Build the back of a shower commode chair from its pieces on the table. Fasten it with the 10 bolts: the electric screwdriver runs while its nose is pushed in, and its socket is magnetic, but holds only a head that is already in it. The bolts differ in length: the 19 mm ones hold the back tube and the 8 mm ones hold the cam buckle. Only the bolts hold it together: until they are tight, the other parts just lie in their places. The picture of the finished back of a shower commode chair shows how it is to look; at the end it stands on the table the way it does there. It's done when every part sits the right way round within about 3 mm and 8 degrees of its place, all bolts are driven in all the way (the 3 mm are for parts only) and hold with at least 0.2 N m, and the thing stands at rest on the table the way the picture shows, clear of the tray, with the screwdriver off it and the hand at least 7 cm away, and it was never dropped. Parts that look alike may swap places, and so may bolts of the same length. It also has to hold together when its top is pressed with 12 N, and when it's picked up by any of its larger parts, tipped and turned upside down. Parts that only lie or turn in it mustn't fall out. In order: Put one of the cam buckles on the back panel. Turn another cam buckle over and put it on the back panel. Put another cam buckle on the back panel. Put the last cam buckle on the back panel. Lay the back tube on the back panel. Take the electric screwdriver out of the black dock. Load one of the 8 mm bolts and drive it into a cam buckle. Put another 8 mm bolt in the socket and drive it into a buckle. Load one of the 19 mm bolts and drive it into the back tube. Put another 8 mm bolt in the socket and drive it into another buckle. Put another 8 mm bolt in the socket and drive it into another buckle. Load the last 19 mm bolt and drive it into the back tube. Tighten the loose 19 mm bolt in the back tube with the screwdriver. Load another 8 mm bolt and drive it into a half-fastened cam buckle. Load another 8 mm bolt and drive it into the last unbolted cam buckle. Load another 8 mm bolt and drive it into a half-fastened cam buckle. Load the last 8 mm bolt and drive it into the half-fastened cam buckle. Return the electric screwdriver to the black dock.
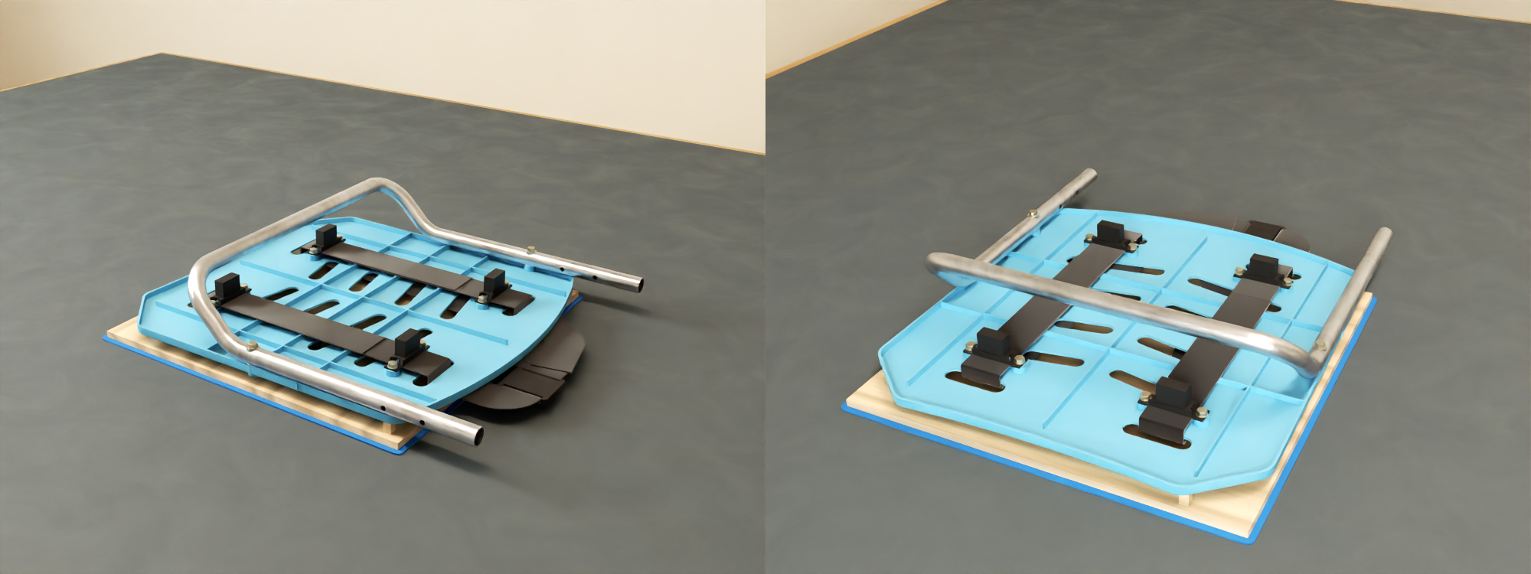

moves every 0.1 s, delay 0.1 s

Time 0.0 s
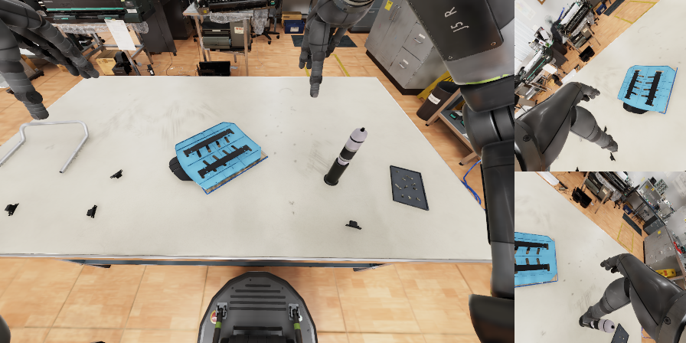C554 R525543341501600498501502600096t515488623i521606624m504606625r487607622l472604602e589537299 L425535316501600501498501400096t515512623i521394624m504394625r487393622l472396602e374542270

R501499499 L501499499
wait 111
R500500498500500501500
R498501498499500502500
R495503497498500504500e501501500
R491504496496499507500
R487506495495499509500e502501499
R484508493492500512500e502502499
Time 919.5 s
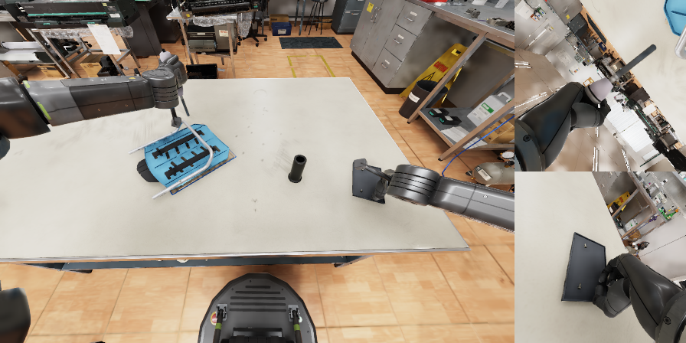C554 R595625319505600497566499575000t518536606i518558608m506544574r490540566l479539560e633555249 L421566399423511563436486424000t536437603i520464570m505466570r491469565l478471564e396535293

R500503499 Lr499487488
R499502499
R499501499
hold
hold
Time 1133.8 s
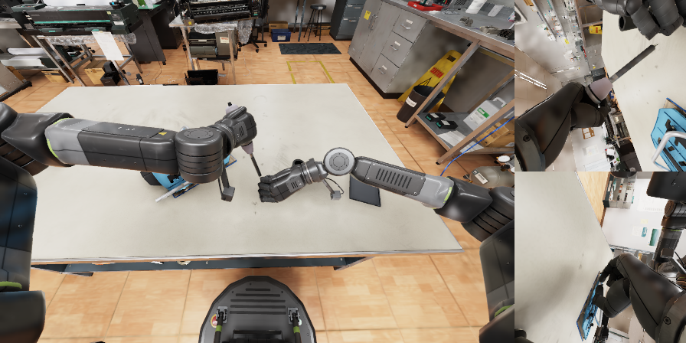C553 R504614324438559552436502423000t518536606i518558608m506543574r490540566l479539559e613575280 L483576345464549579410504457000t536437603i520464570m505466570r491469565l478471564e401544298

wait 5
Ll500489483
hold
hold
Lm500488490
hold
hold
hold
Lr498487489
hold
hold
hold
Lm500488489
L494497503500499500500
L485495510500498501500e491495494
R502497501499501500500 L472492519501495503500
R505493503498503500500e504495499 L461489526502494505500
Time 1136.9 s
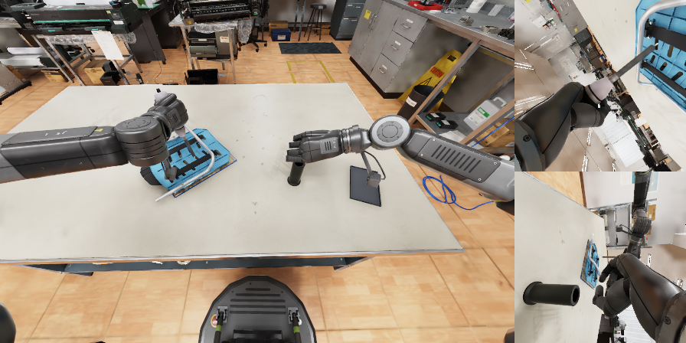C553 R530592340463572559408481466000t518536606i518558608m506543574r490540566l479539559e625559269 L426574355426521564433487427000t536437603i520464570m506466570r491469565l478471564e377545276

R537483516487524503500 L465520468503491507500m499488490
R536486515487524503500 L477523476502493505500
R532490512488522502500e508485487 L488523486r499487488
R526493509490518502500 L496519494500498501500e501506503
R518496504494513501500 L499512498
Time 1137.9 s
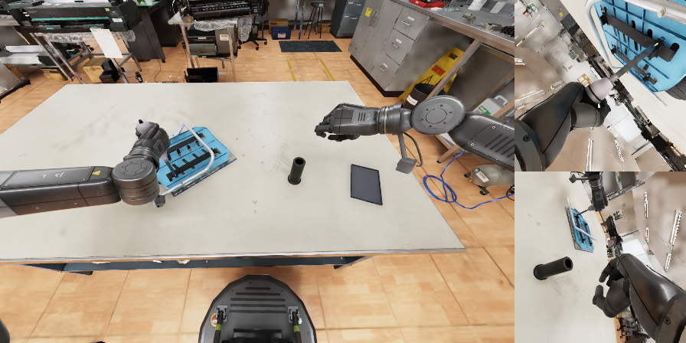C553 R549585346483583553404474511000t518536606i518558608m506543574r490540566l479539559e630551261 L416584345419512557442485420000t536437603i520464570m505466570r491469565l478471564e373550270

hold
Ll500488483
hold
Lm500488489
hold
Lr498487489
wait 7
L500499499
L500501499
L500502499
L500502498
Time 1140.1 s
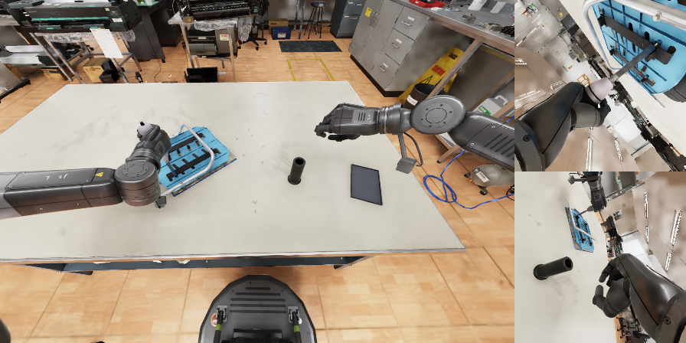C553 R549585346483583553404474511000t518536606i518558608m506543574r490540566l479539559e630551261 L415586345419512557442485420000t536437603i520464570m506466570r491469565l479471564e373550270

L499498496
L501498497m499488490
L502499498
L502499500
L501499501
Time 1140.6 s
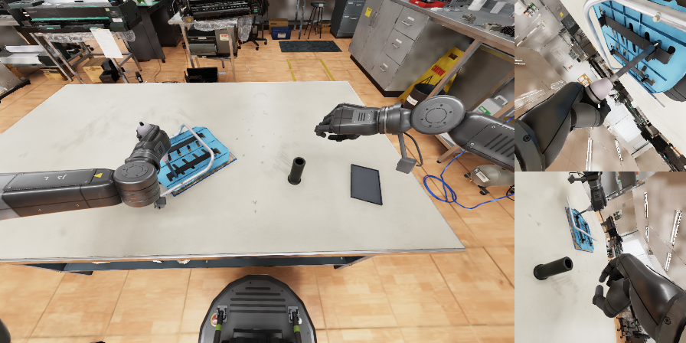C553 R549585346483583553404474511000t518536606i518558608m506543574r490540566l479539559e630551261 L416586344419512557442485420000t536437603i520464570m505466570r491469565l479471564e373551270

L500499501
L499499500
L498499499r499487488l499489483
L498499498
Lm500488490
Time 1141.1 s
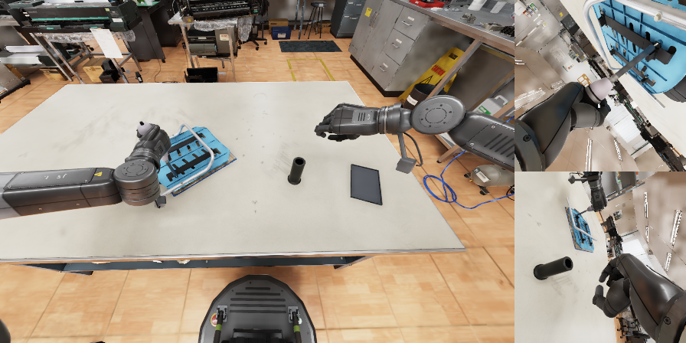C553 R549585346483583553404474511000t518536606i518558608m506543574r490540566l479539559e630551261 L415586345419513557442485420000t536437603i520464570m505466570r491469565l478471564e373551270

L501498497
L501498498
L501499499
Lm500488489
hold
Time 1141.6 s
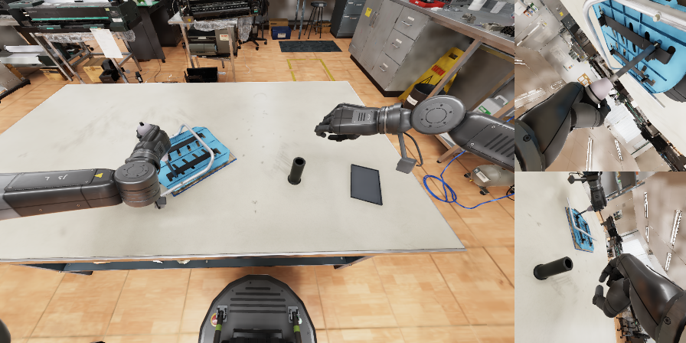C553 R549585346483583553404474511000t518536606i518558608m506543574r490540566l479539559e630551261 L415586345419512557442486420000t536437603i520464570m506466570r491469565l478471564e373551270

Ll500488483
hold
hold
hold
hold
hold
Lr498487489
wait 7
Lm499488490
hold
L500499499
L500500499
hold
L500500500
hold
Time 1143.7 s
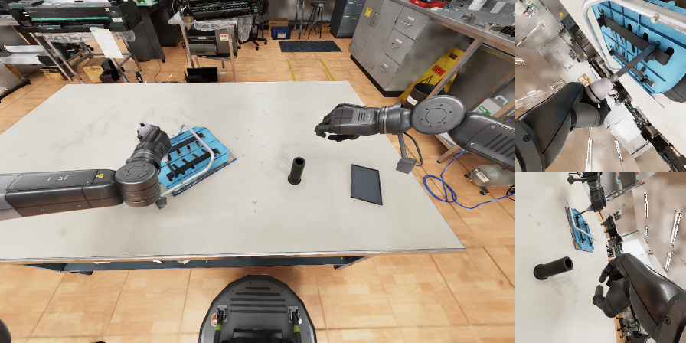C553 R549585346483583553404474511000t518536606i518558608m506543574r490540566l479539559e630551261 L415586345419512557442485420000t536437603i520464570m505466570r491469565l479471564e373551270

L499499499
L499499498
L500499498
L501499498
L502499499
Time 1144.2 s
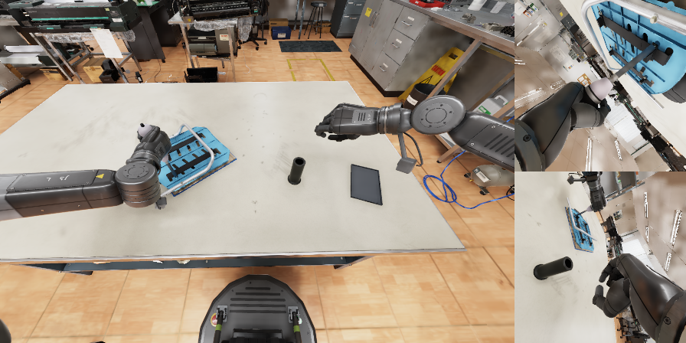C553 R549585346483583553404474511000t518536606i518558608m506543574r490540566l479539559e630551261 L415587345419512557442486420000t536437603i520464570m505466570r491469565l479471564e373551270

L501499500l499489484
L500499501
L499499500m500488489r499487489
L499499499
hold
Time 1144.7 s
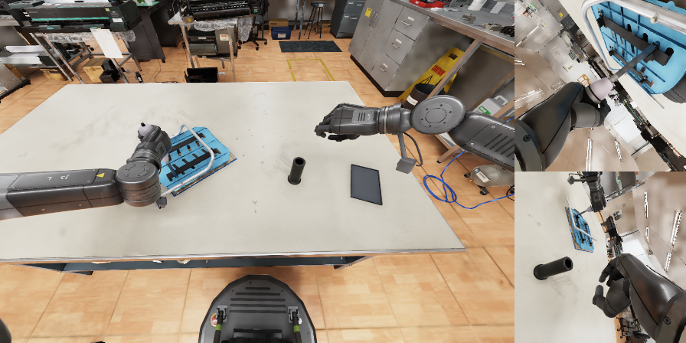C553 R549585346483583553404474511000t518536606i518558608m506543574r490540566l479539559e630551261 L415587345419513557442485420000t536437603i520464570m505466570r491469565l478471564e373551270

L500499498
hold
hold
hold
hold
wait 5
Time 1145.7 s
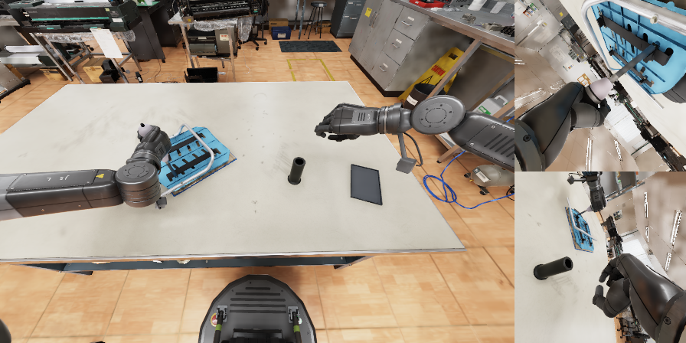C553 R549585346483583553404474511000t518536606i518558608m506543574r490540566l479539559e630551261 L415587345419512557442485420000t536437603i520464570m506466570r491469565l479471564e373551270

Ll500488483
Lr498487488
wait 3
Lm500488490
hold
hold
L500500500
hold
L499500499
L499499498i502491484
L501499498
Lr499487489
L501500499
L500501499
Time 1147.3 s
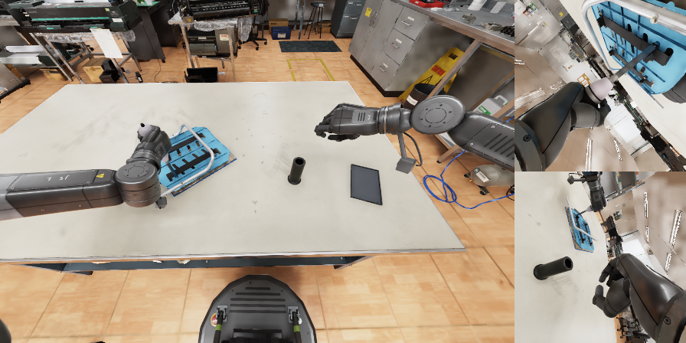C553 R549585346483583553404474511000t518536606i518558608m506543574r490540566l479539559e630551261 L415587345419512557442485420000t536437603i520464570m506466570r491469565l479471564e373551270

R500499499 L500502500
L500503499i501490485
L500504499
L500504499
Ll499489484
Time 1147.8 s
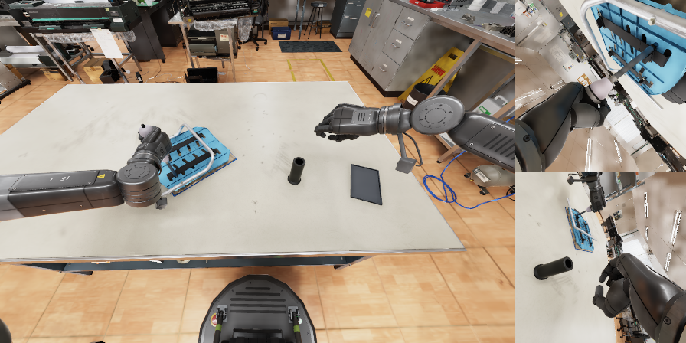C553 R549585346483583553404473511000t518536606i518558608m506543574r490540566l479539559e629551261 L415588345419513557442486420000t536437603i520464570m506466570r491469565l479471564e373552271

hold
Lm499488489
hold
hold
L500503499
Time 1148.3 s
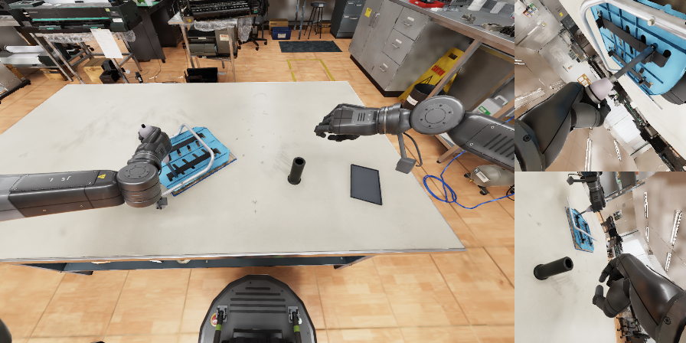C553 R549585346483583553404473511000t518536606i518558608m506543574r490540566l479539559e629551261 L415588345419513557442486420000t536437603i520464570m505466570r491469565l478471564e373552271

hold
Li501490485
hold
hold
hold
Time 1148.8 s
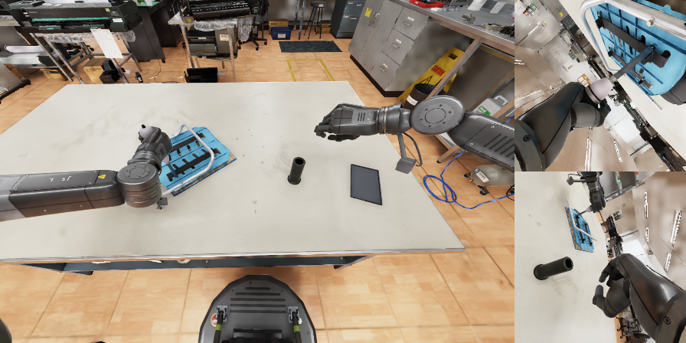C553 R549585346483583553404473511000t518536606i518558608m506543574r490540566l479539559e629551261 L415588345419513557442486420000t536437603i520464570m505466570r491469565l478471564e373552271

hold
hold
Lm500488490
hold
L500503499l500488483
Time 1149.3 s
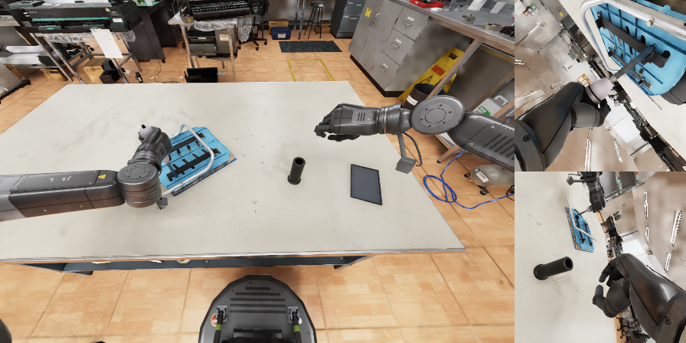C553 R549585346483583553404473511000t518536606i518558608m506543574r490540566l479539559e629551261 L415588345419513557442486420000t536437603i520464570m505466570r491469565l478471564e373552271

hold
R503498500499502500500
R510496501496508501500e502492495
R520494503492515502500 Lr498487489
R529490503488522503500
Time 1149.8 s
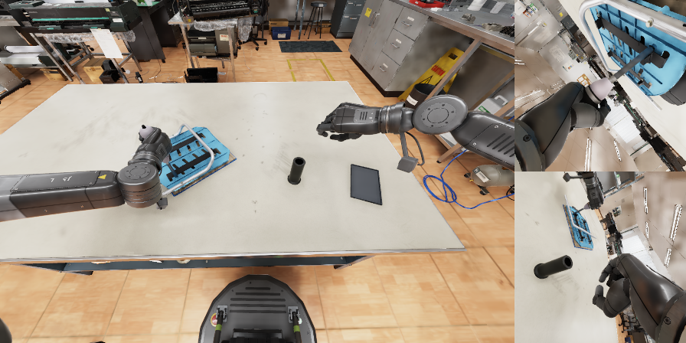C553 R552584347487586550406473521000t518536606i518558608m506543574r490540566l479539559e630549259 L415588345419513557442485420000t536437603i520464570m505466570r491469565l479471564e373552271

R535489503485527503500 L501503499
R536487500484529503500
R535487496483530503500
R532489490483530503500
R530491485483530503500
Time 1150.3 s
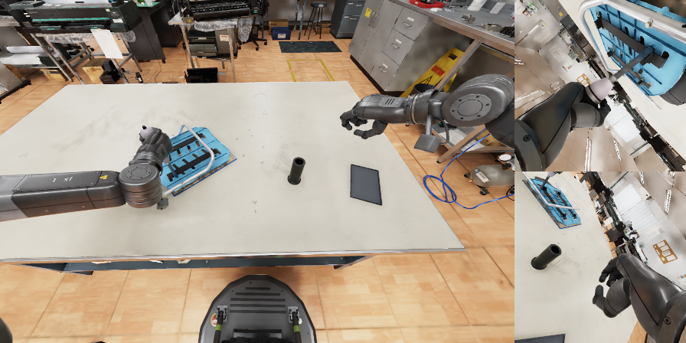C553 R569580345500596529428480566000t518536606i518558608m506543574r490540566l479539559e632546253 L415589345419513557442485420000t536437603i520464570m505466570r491469565l479471563e373552271

R528493479484530503500
R526494474484530503500e505495482
R523496473485527503500 L500500499l499488484
R519497475487523503500 L500499499
R514499481490517502500 L500499499
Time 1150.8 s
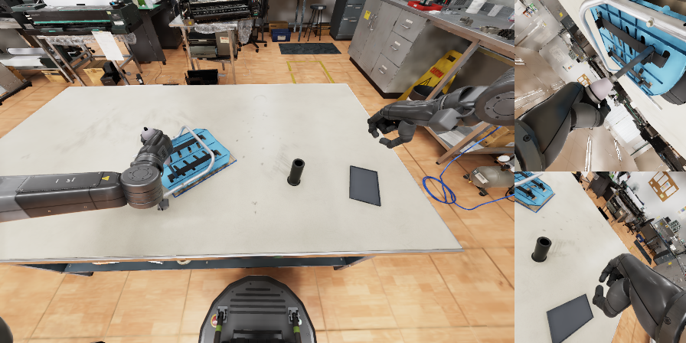C553 R580579335503600506462496592000t518536606i518558608m506543574r490540566l479539559e634545248 L415590346419513557442485420000t536437603i520464570m505466570r491469565l479471564e373553272

R509499488494511501500 L500498500
R503499494497505500500
hold
R500499499
L500500499
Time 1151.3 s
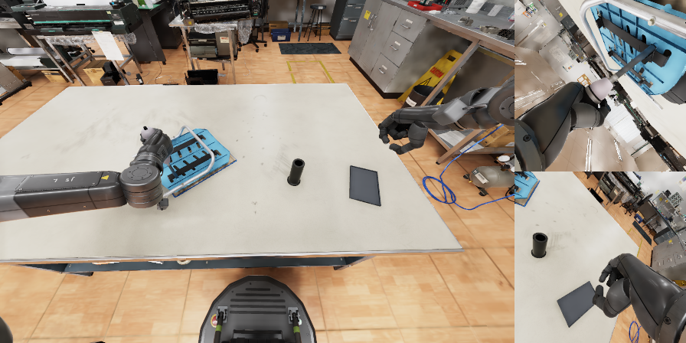C553 R583579330501600498475502597000t518536606i518558608m506543574r490540566l479539559e635546245 L415589346419513557442485420000t536437603i520464570m505466570r491469565l478471564e373552271

Lr499487488
hold
hold
hold
hold
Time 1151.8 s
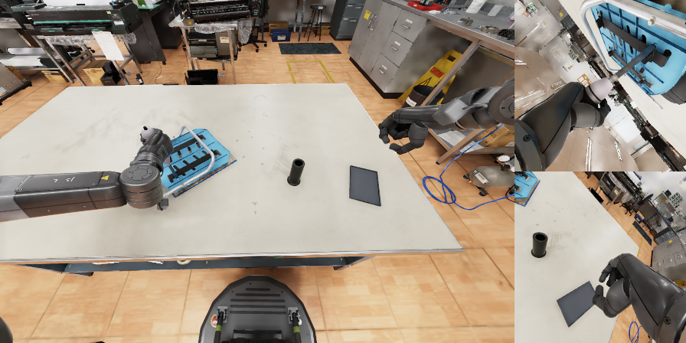C553 R583579330501600498475502597000t518536606i518558608m506543574r490540566l479539559e635546245 L415589346419512557442485420000t536437603i520464570m505466570r491469565l478471564e373552271

Li501490486
hold
hold
Lm500488489
hold
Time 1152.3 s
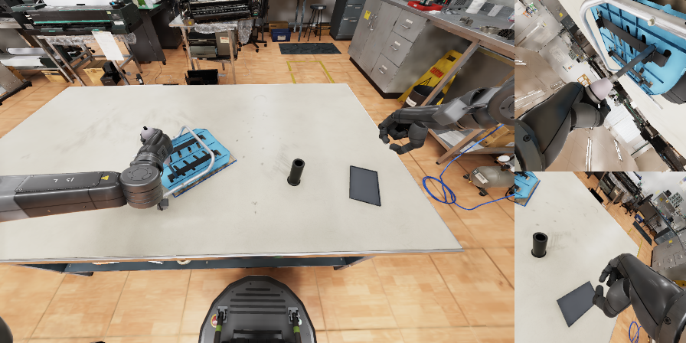C553 R583579330501600498475502597000t518536606i518558608m506543574r490540566l479539559e635546245 L415589346419512557442485420000t536437603i520464570m505466570r491469565l478471564e373552271

hold
hold
hold
hold
hold
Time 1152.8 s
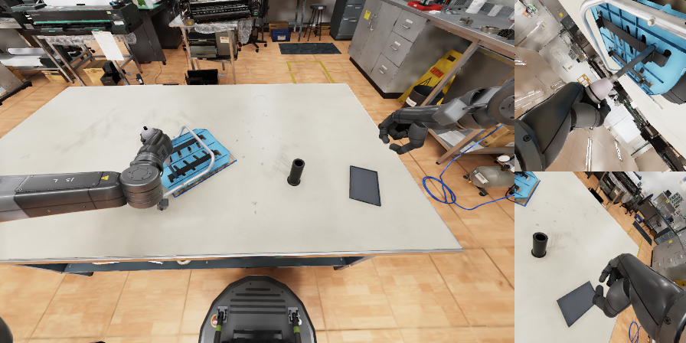C553 R583579330501600498475502597000t518536606i518558608m506543574r490540566l479539559e635546245 L415589346419512557442485420000t536437603i520464570m506466570r491469565l478471564e373552271

Lr498487489
hold
hold
hold
hold
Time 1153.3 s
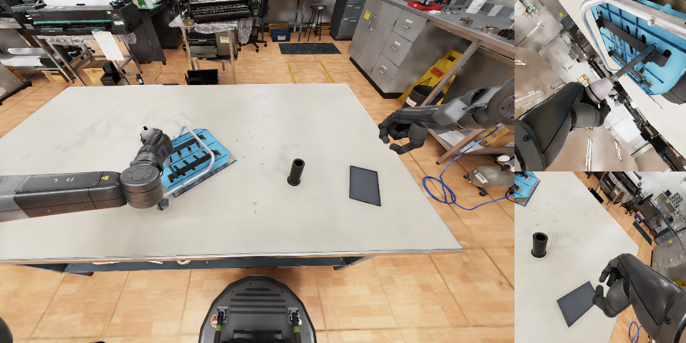C553 R583579330501600498475502597000t518536606i518558608m506543574r490540566l479539559e635546245 L415589346419512557442485420000t536437603i520464570m506466570r491469565l478471564e373552271

hold
hold
hold
hold
hold
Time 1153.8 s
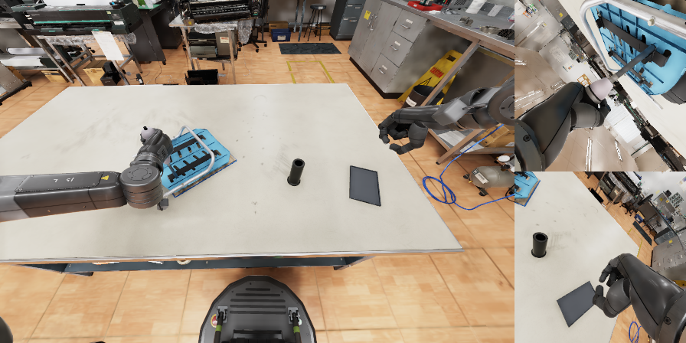C553 R583579330501600498475502597000t518536606i518558608m506543574r490540566l479539559e635546245 L415589346419512557442485420000t536437603i520464570m506466570r491469565l478471564e373552271

hold
hold
Lr499487489
Li501490485
hold
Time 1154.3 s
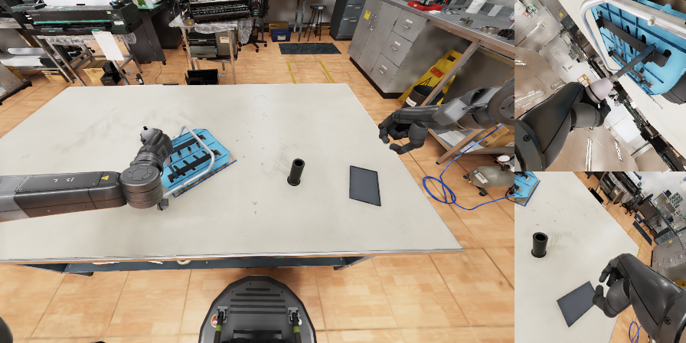C553 R583579330501600498475502597000t518536606i518558608m506543574r490540566l479539559e635546245 L415589346419512557442485420000t536437603i520464570m506466570r491469565l478471564e373552271

hold
Ll500488483
hold
Lr499487488
hold
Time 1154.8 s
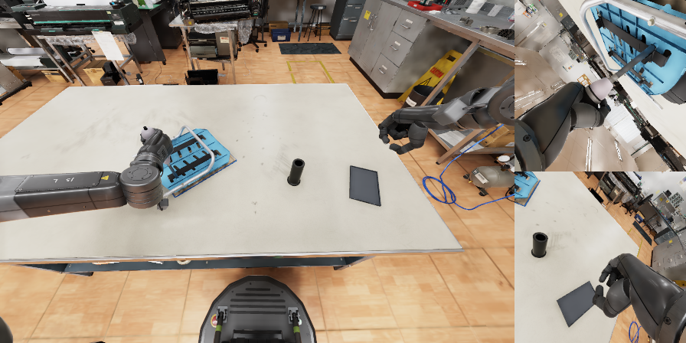C553 R583579330501600498475502597000t518536606i518558608m506543574r490540566l479539559e635546245 L415589346419512557442485420000t536437603i520464570m506466570r491469565l479471564e373552271

hold
hold
hold
hold
Ll499488484
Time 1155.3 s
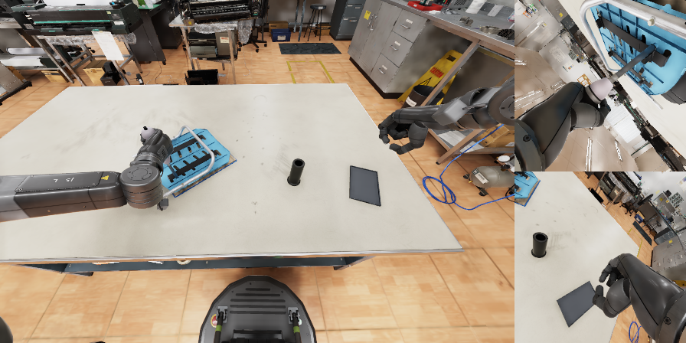C553 R583579330501600498475502597000t518536606i518558608m506543574r490540566l479539559e635546245 L415589346419512557442485420000t536437603i520464570m506466570r491469565l479471564e373552271

hold
Lm499488490r498487489
hold
hold
hold
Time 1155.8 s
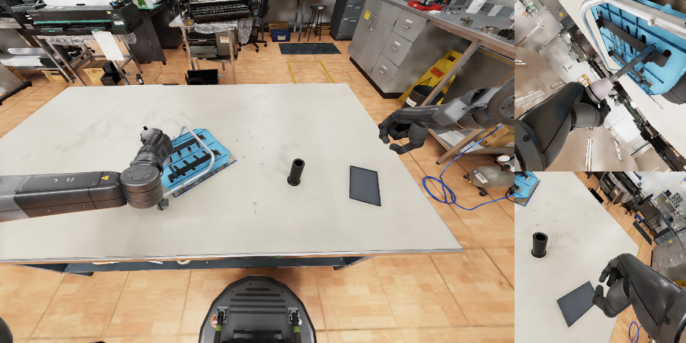C553 R583579330501600498475502597000t518536606i518558608m506543574r490540566l479539559e635546245 L415589346419512557442485420000t536437603i520464570m505466570r491469565l479471564e373552271

hold
hold
hold
hold
Lm500488489
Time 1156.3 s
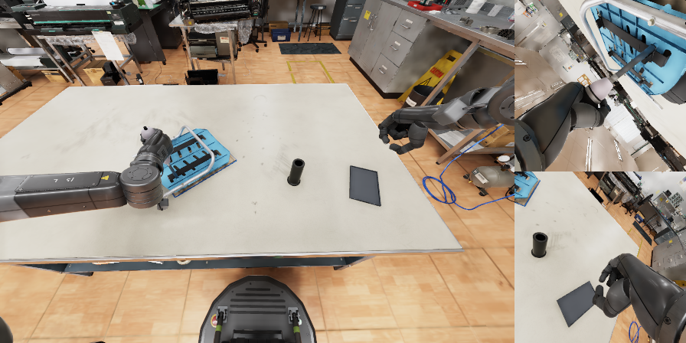C553 R583579330501600498475502597000t518536606i518558608m506543574r490540566l479539559e635546245 L415589346419512557442485420000t536437603i520464570m505466570r491469565l479471564e373552271

hold
hold
hold
hold
hold
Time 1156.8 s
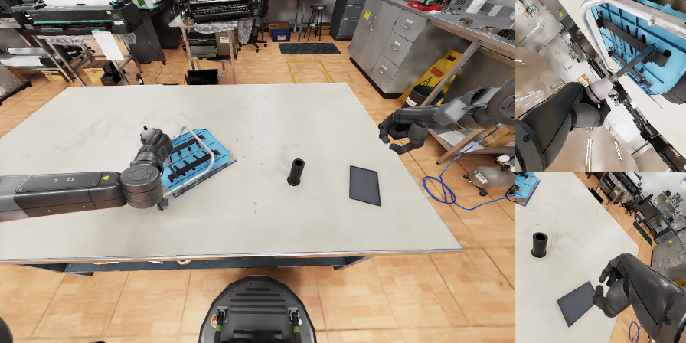C553 R583579330501600498475502597000t518536606i518558608m506543574r490540566l479539559e635546245 L415589346419512557442485420000t536437603i520464570m505466570r491469565l479471564e373552271

hold
hold
hold
Lr499487488l499489483
hold
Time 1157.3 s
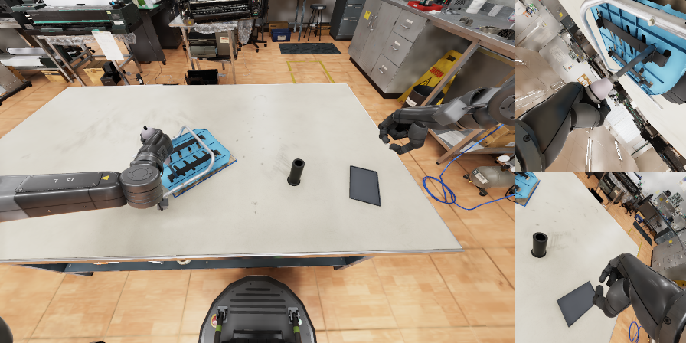C553 R583579330501600498475502597000t518536606i518558608m506543574r490540566l479539559e635546245 L415589346419512557442485420000t536437603i520464570m505466570r491469565l478471564e373552271

hold
hold
hold
hold
hold
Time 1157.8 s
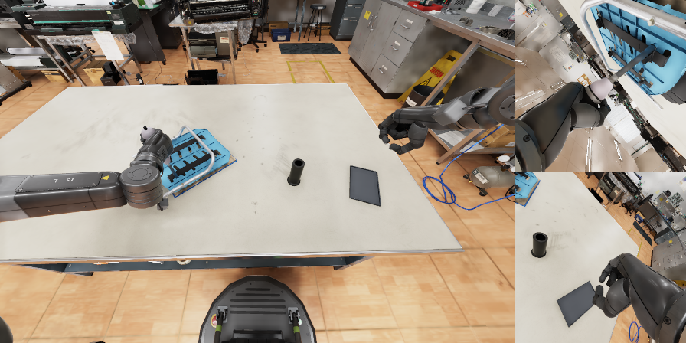C553 R583579330501600498475502597000t518536606i518558608m506543574r490540566l479539559e635546245 L415589346419512557442485420000t536437603i520464570m505466570r491469565l478471563e373552271

hold
hold
Ll500488483
hold
hold
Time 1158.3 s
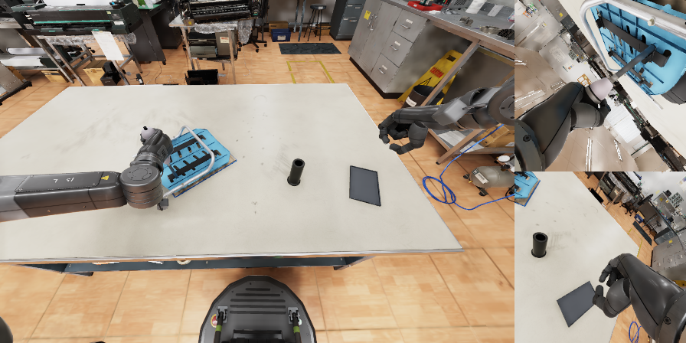C553 R583579330501600498475502597000t518536606i518558608m506543574r490540566l479539559e635546245 L415589346419512557442485420000t536437603i520464570m505466570r491469565l479471564e373552271

hold
hold
hold
hold
hold
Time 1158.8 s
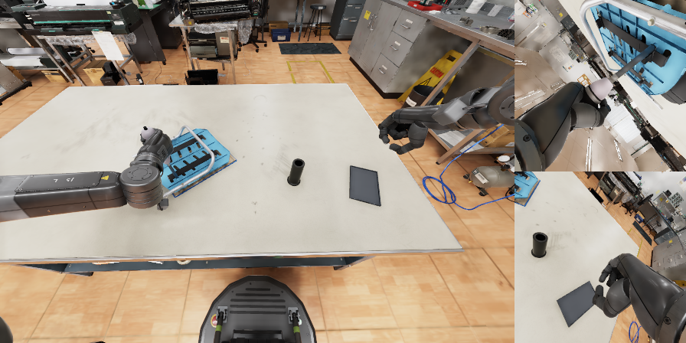C553 R583579330501600498475502597000t518536606i518558608m506543574r490540566l479539559e635546245 L415589346419512557442485420000t536437603i520464570m505466570r491469565l479471564e373552271

Lr498487489
hold
hold
hold
hold
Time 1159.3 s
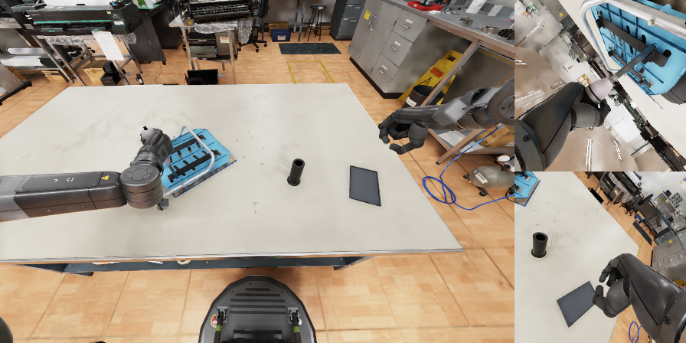C553 R583579330501600498475502597000t518536606i518558608m506543574r490540566l479539559e635546245 L415589346419512557442485420000t536437603i520464570m505466570r491469565l479471564e373552271

hold
Lm500488490
hold
hold
hold
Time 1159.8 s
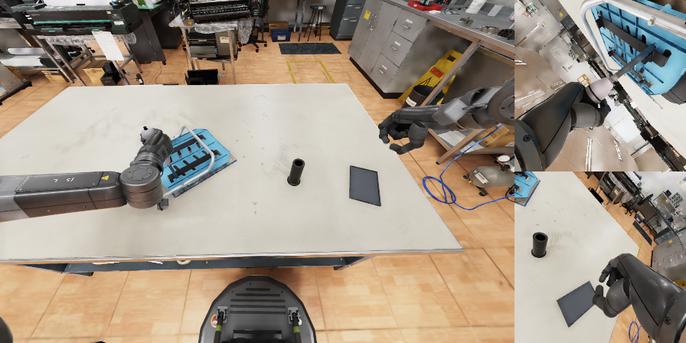C553 R583579330501600498475502597000t518536606i518558608m506543574r490540566l479539559e635546245 L415589346419512557442485420000t536437603i520464570m506466570r491469565l479471564e373552271

hold
hold
Ll499488484
hold
hold
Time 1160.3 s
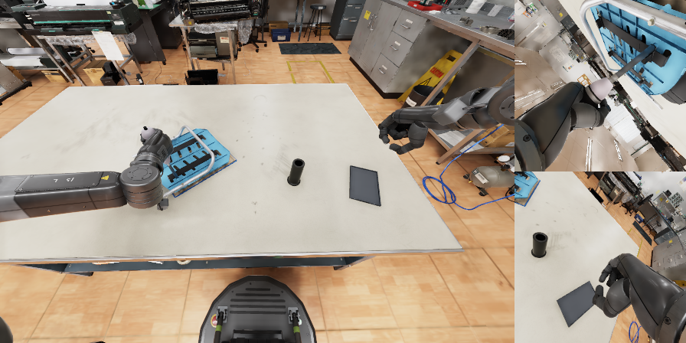C553 R583579330501600498475502597000t518536606i518558608m506543574r490540566l479539559e635546245 L415589346419512557442485420000t536437603i520464570m506466570r491469565l478471564e373552271

Lm500488489
hold
hold
L500497499
L500492499500501500500r499487488
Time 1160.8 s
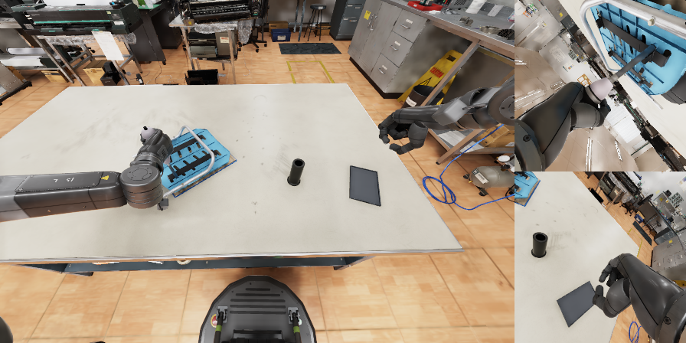C553 R583579330501600498475502597000t518536606i518558608m506543574r490540566l479539559e635546245 L415589346419512557442485420000t536437603i520464570m506466570r491469565l478471564e373552271

L500483499501502500500
L500473500501503500500
L504468503500505499500
L511467510499507499500
L521468519500509499500
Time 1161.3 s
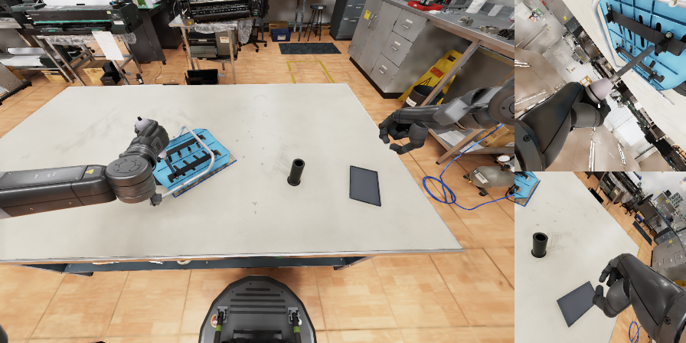C553 R583579330502600498475502597000t518536606i518558608m506543574r490540566l479539559e635546245 L416580347421512561438486423000t536437603i520464570m506466570r491469565l478471564e372550269

L531472528500510499500e513484520
L537473533500511499500
L540473534500512500500
L541474531500512500500
L543476528500513499500
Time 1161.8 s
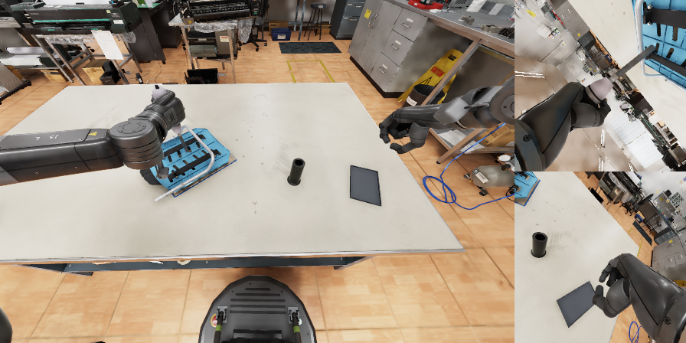C553 R583579330502600498475502597000t518536606i518558608m506543574r490540566l479539559e635545244 L432567361433512573426485434000t536437603i520464570m506466570r491469565l478471564e377543276

L546479525500515499500e521487521
L549481520500516499500
L551483515500516499500l500489483
L553485510500517499500m499488489e521491518
Re500500501 L554488506500517499500
